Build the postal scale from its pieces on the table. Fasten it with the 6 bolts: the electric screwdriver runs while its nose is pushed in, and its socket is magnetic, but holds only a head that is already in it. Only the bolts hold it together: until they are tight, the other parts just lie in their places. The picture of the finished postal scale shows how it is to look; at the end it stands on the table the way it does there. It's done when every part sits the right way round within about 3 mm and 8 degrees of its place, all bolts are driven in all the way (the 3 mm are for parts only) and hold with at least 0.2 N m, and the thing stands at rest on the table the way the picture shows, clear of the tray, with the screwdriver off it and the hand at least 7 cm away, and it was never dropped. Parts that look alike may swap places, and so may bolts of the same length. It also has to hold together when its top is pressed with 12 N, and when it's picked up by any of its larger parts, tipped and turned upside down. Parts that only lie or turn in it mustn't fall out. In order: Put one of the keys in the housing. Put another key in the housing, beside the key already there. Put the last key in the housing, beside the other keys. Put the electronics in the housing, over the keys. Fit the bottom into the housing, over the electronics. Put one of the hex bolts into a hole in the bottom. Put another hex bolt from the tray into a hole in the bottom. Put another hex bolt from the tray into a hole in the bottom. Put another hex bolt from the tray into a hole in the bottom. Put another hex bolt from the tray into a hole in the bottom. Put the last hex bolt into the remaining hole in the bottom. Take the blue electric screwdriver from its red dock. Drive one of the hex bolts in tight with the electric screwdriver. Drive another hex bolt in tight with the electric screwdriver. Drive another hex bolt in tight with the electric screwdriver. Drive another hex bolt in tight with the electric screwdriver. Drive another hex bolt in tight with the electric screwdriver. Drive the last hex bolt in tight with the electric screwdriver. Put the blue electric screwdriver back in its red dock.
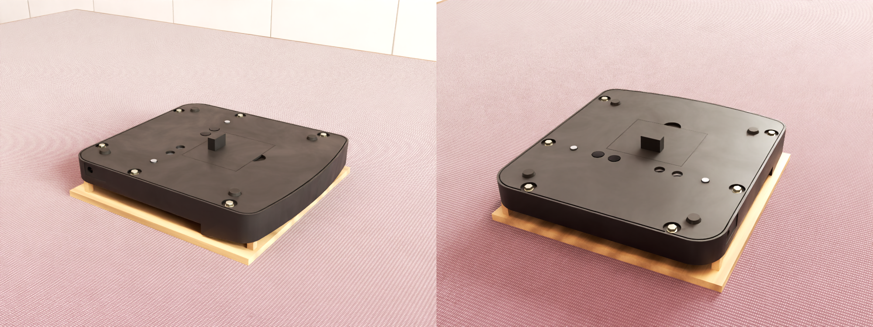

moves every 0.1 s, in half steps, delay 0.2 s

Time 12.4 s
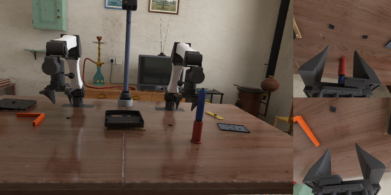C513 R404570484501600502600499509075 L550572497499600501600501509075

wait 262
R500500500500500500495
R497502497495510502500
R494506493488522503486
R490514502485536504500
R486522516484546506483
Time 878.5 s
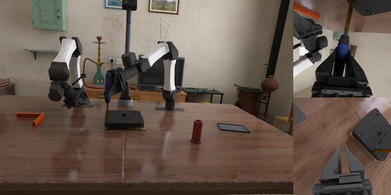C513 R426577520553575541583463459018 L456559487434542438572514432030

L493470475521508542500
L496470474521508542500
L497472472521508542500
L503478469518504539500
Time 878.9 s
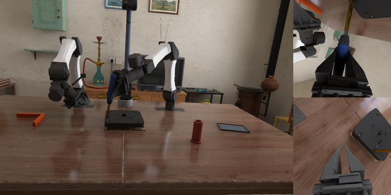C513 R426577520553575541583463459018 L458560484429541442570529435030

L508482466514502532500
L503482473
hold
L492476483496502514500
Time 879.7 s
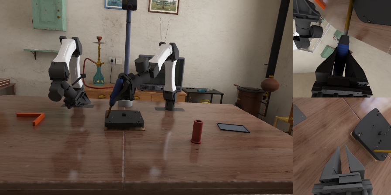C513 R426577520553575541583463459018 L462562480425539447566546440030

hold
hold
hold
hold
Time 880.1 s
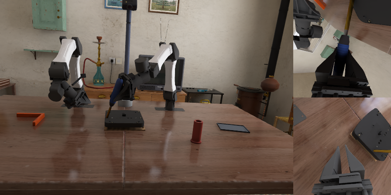C513 R426577520553575541583463459018 L462562480425539447566546440030

hold
hold
hold
hold
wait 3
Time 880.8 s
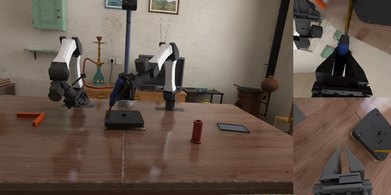C513 R426577520553575541583463459018 L462562480425539447566546440030

hold
hold
hold
hold
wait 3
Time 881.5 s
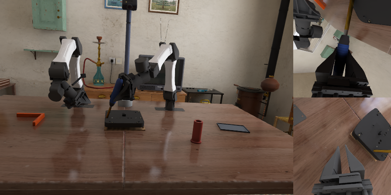C513 R426577520553575541583463459018 L462562480425539447566546440030

hold
hold
hold
hold
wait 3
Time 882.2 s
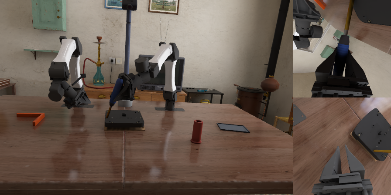C513 R426577520553575541583463459018 L462562480425539447566546440030

hold
hold
hold
hold
hold
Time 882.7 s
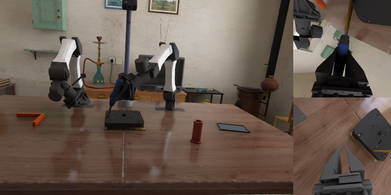C513 R426577520553575541583463459018 L462562480425539447566546440030

hold
hold
hold
hold
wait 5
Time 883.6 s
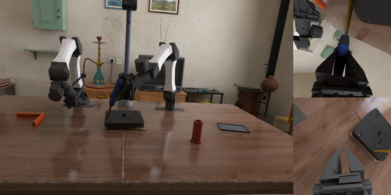C513 R426577520553575541583463459018 L462562480425539447566546440030

hold
hold
hold
hold
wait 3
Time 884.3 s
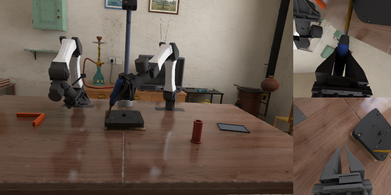C513 R426577520553575541583463459018 L462562480425539447566546440030

hold
hold
hold
hold
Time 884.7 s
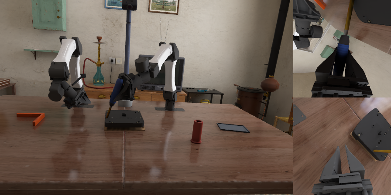C513 R426577520553575541583463459018 L462562480425539447566546440030

hold
hold
hold
hold
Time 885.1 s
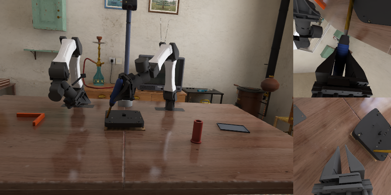C513 R426577520553575541583463459018 L462562480425539447566546440030

hold
hold
hold
hold
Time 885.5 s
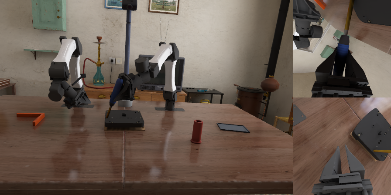C513 R426577520553575541583463459018 L462562480425539447566546440030

hold
hold
hold
hold
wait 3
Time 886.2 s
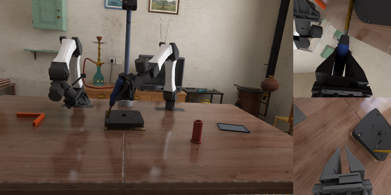C513 R426577520553575541583463459018 L462562480425539447566546440030

hold
hold
hold
hold
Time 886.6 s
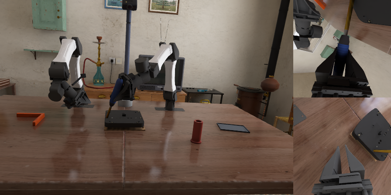C513 R426577520553575541583463459018 L462562480425539447566546440030

hold
hold
hold
hold
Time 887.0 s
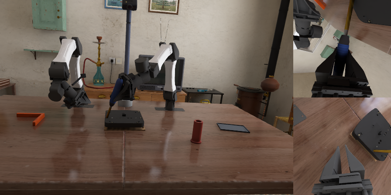C513 R426577520553575541583463459018 L462562480425539447566546440030

hold
hold
hold
hold
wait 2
